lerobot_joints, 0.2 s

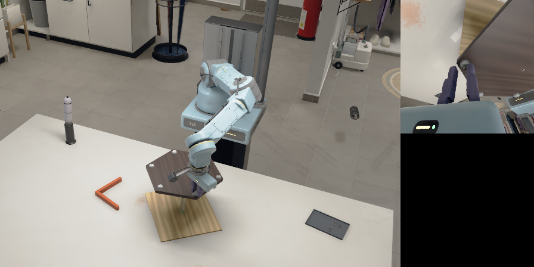R joints -40 71 -65 61 28 96 165, 695 162 220, -3 -6 -100, -46 -89 7, 18. Torso joints 590. Base. Camera 1850 564 1266, -79 -27 -56, -36 93 6
{"j1.pos": -39.6, "j2.pos": 71.3, "j3.pos": -65.1, "j4.pos": 61.1, "j5.pos": 28.1, "j6.pos": 95.7, "j7.pos": 164.6, "grip.pos": 25, "t1.pos": 590.1, "forward.pos": 0.0, "left.pos": 0.0, "turn_left.pos": 0.0}

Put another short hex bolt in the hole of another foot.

{"j1.pos": -39.7, "j2.pos": 71.3, "j3.pos": -65.1, "j4.pos": 61.3, "j5.pos": 28.2, "j6.pos": 95.6, "j7.pos": 164.6, "grip.pos": 26, "t1.pos": 590.0, "forward.pos": 0.0, "left.pos": 0.0, "turn_left.pos": 0.0}
